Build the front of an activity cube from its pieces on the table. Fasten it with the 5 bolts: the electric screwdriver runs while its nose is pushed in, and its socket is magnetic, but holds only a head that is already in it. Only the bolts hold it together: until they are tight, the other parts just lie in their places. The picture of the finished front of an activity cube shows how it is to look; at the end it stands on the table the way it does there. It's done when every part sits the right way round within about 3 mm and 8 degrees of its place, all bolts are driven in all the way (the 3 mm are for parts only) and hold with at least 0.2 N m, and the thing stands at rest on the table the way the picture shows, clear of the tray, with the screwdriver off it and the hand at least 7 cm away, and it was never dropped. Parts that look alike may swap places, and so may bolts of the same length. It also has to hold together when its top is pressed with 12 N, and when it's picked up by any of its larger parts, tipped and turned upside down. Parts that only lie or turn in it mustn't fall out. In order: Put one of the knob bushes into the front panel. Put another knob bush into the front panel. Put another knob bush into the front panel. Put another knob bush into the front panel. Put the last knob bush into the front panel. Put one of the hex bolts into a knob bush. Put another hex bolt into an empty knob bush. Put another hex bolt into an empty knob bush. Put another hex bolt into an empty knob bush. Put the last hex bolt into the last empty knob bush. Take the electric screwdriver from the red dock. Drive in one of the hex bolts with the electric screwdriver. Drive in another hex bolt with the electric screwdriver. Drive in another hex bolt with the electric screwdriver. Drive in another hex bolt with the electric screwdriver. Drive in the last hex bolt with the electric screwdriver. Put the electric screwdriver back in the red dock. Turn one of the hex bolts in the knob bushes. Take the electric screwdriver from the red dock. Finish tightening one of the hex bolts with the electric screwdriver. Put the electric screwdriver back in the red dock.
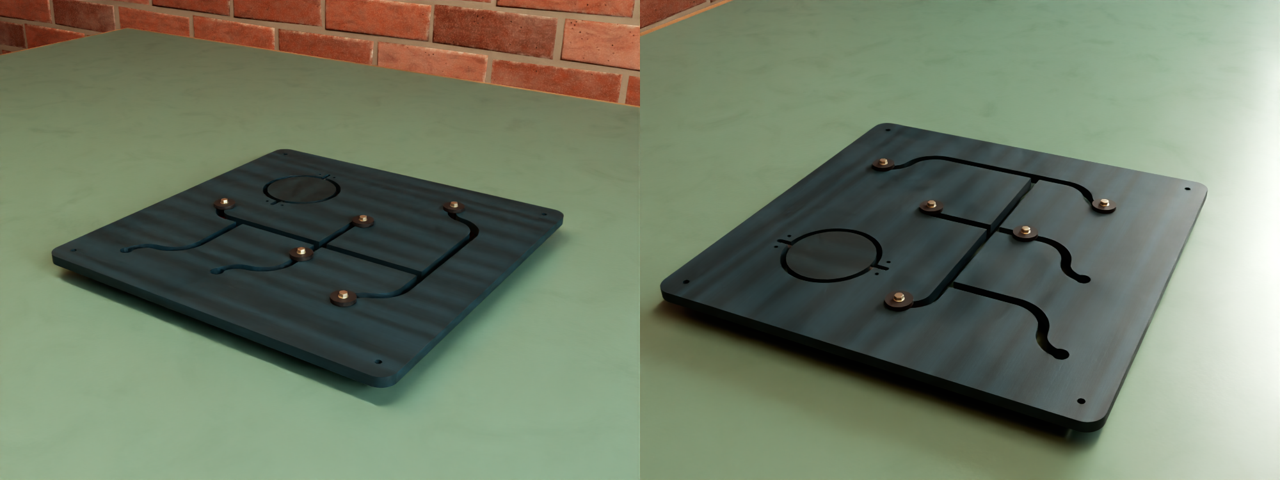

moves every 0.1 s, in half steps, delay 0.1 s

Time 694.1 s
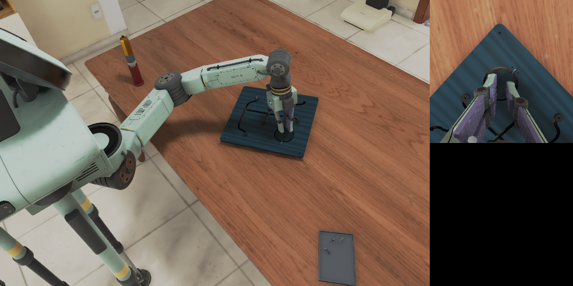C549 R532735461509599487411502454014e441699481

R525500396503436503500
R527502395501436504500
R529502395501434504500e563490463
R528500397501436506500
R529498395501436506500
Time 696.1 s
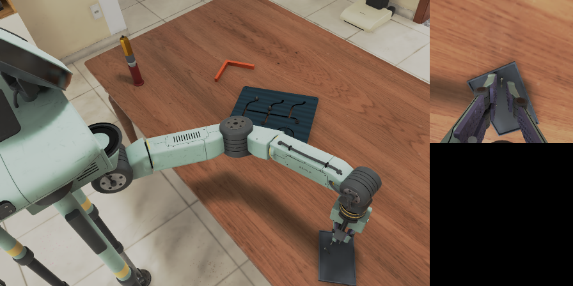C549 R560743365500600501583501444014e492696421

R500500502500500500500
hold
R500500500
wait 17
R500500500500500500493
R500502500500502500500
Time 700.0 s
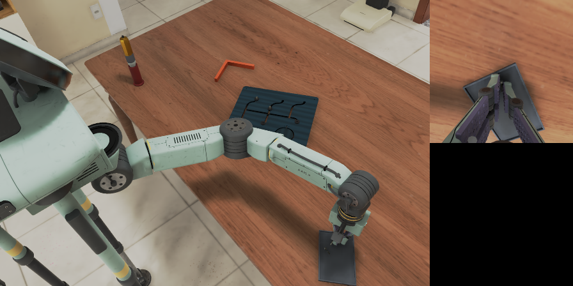C549 R560747365500600500580500440004e491699422

R506502488
R505504487
R505502487
R504502491
R503502493
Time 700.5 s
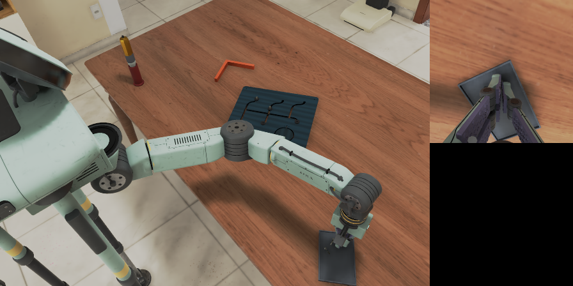C549 R561746362500600500580500440001e492698419

hold
R500500500
hold
hold
hold
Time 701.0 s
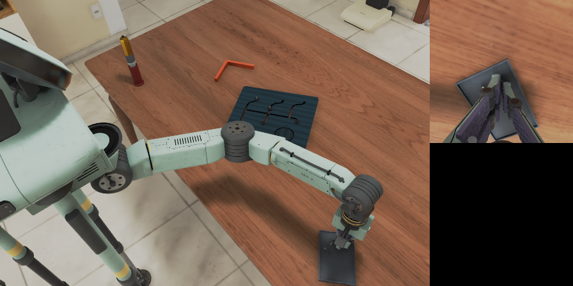C549 R561746362500600500580500440002e492698419

hold
hold
hold
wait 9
R500502500500500500509
R500500500
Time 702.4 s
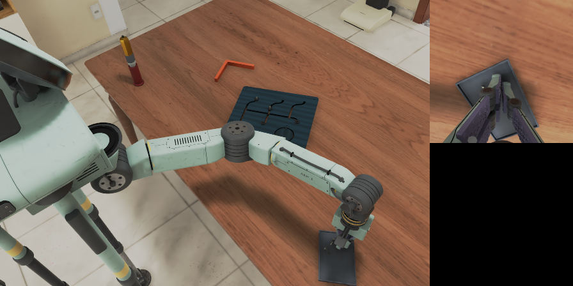C549 R561746362500600500580500440001e492698419

R500498500
R500494500
R500490500
R500486502
R500486502
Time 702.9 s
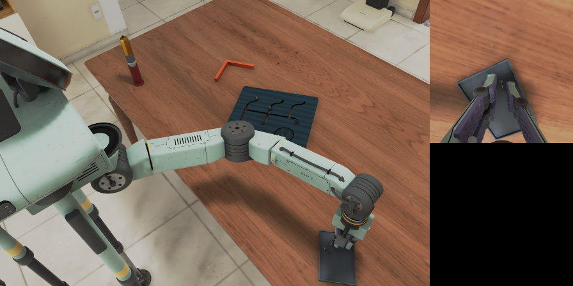C549 R561745362500600500580500440015e492698419

R500490500
R500494498
hold
R500498500
hold
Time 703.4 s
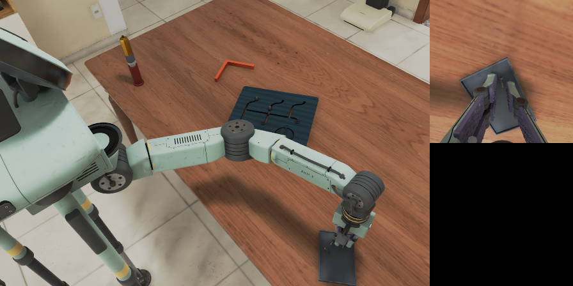C549 R561743362500600500580500440015e493697418

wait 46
R500500500500500500497
R500502500500496500500
R500504500500492500500
R500506500500490500500
R502506500500490500500
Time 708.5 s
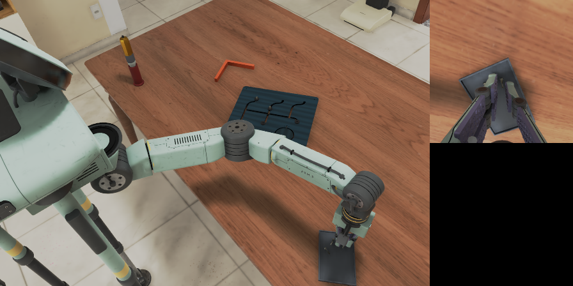C549 R561743362500600500582500443012e493697419

R502506500500488500500
R500504500500488500500
R500506500500488500500
R500508500500490500500
R500512500500492500500
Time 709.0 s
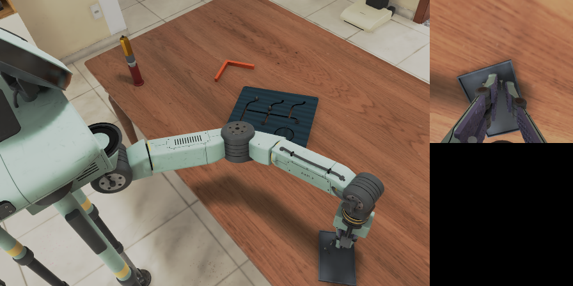C549 R561745362500600500588500453012e492699418

R500516500
R500514502
R500508500500500500488
hold
R500502500
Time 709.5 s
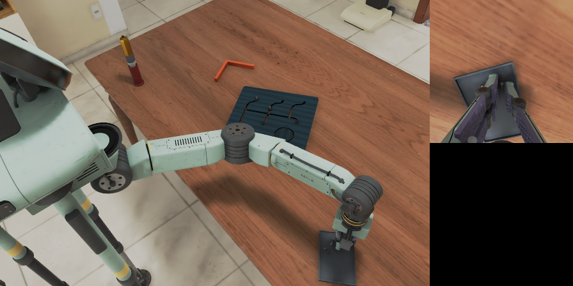C549 R561748362500600500589500455007e492700418

hold
hold
hold
hold
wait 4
Re491602451
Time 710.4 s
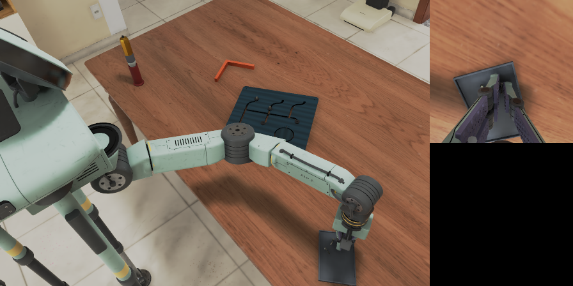C549 R561748362500600500589500455006e492700418

hold
hold
hold
hold
hold
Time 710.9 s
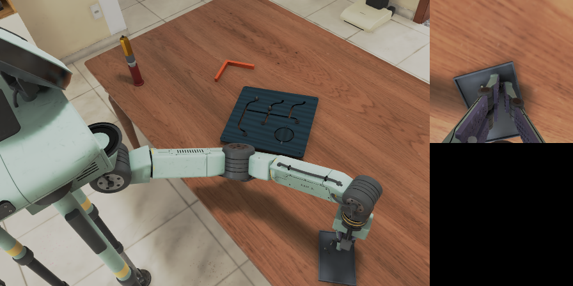C549 R561748362500600500589500455006e491713412

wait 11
R500494500
R500486500e503486505
R500474502500502500500e505472511
R500464508500506500500e506462515
R498458525500522500500e502450534
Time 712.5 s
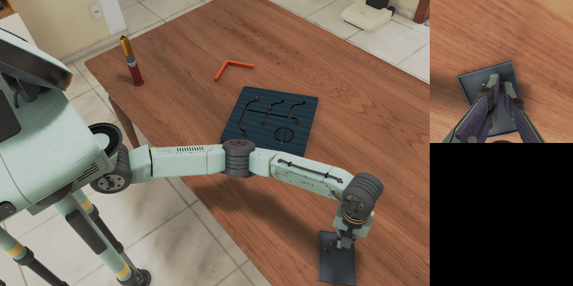C549 R561744362500600500589500454006e492710413

R493462549500544500500e495442559
R491474568498558500500e488442574
R490488574498564502500e482450576
R491498578500566502500
R491500576500566502500
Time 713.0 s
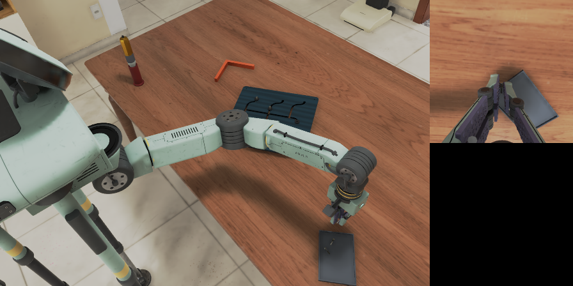C549 R559737377500600500559500419006e490696429

R490496574500566502500e477494552
R490498574500566502500
R493498576500566500500
R492498574500566500500e473496545
R491502576500568500500
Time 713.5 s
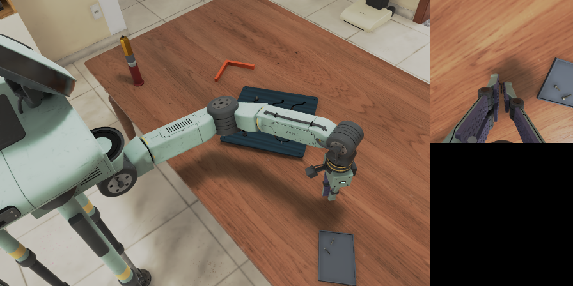C549 R557737399500600500496500400006e482695445

R493502576500566502500
R495504575500564502500e474496537
R495500577502566500500
R493498576502566500500
R492498574500566500500
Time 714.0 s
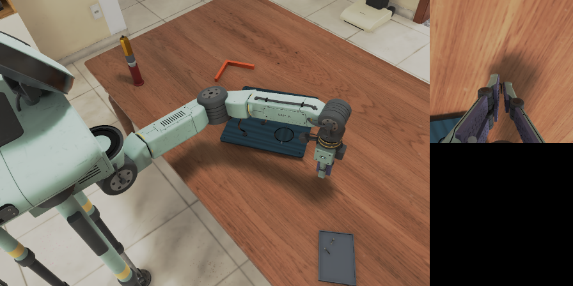C549 R555737420500600501439500421006e475694455

R494500573500564500500e474492531
R495500577500566500500
R495498577502568500500
R494500573502566500500e479492523
R495500575502568500500
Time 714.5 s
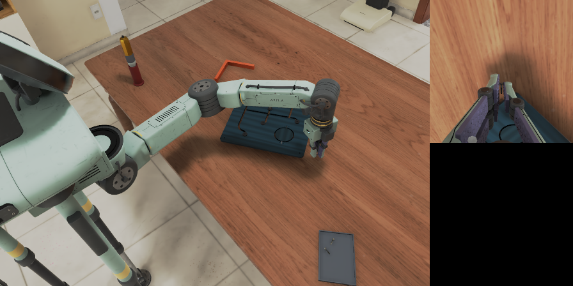C549 R554737437500600501407500464006e469693461

R494500573500566500500
R496502571500564500500
R497504568502562500500e485490514
R498514556502550500500
R500524535500534500500
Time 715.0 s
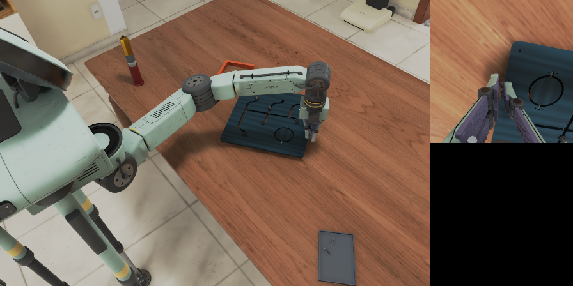C549 R553738457501600501403500525006e464691467

R501526520500520500500
R500508508502508500500
hold
hold
hold
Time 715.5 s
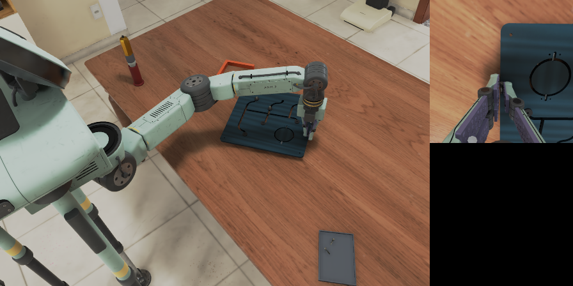C549 R552741460500600502406500534006e463693467

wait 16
R500504500498502500500
R500508500496502501500
R500512498496502501500
R500512498
hold
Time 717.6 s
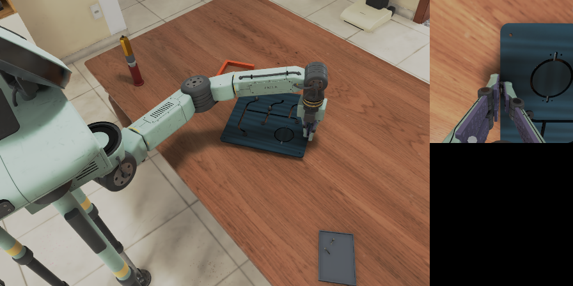C549 R552743460500600499406500535006e463694467

R498504500
R498502500498500500514
R500502500498500500507
R500502500
hold
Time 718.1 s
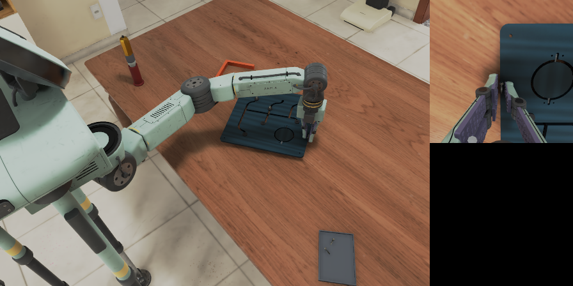C549 R552743460500600499406500535013e463694467

hold
hold
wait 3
Re509560486
hold
R500504500500498502503
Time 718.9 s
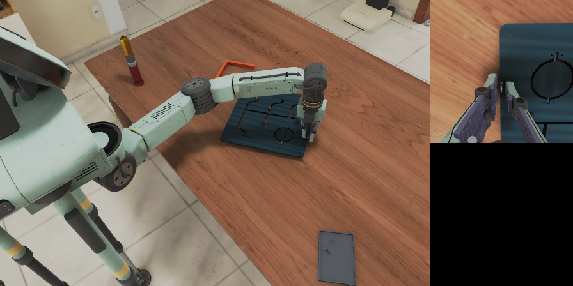C549 R552743460500600499407501536013e464699466

R500496502504500499500
R500492500506500499500
R500488498517500494500
R499488494532500489500
R498492490545500483500
